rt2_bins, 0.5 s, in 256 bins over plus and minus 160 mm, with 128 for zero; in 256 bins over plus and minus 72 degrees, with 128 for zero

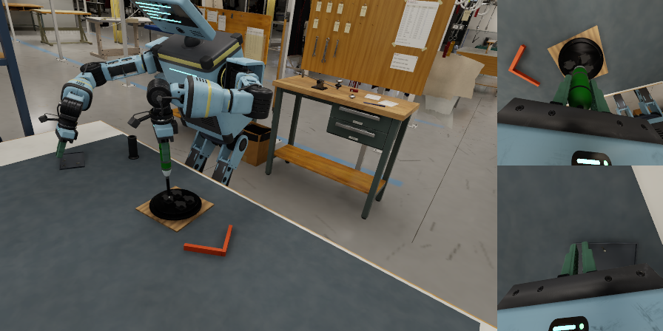R 623 -246 824, 36 -9 -93, -28 -96 -1, 9. L 531 316 998, -9 -3 -100, -51 -86 7, 33. Base. Camera 1126 1044 1466, -74 -49 -47, -59 80 10

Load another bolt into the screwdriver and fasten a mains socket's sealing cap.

0 128 127 123 127 127 128 233 128 128 128 128 128 128 255 128 128 128
